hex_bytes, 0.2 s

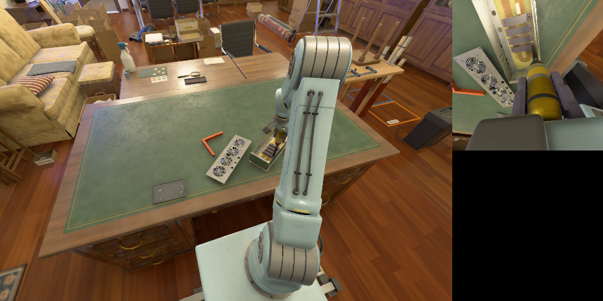R 231 591 594, 0 100 0, 81 0 -59, 33. Base. Camera 1524, 0 76 65, 100 0 0

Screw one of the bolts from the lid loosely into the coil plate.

801800812800800800FFD800800800
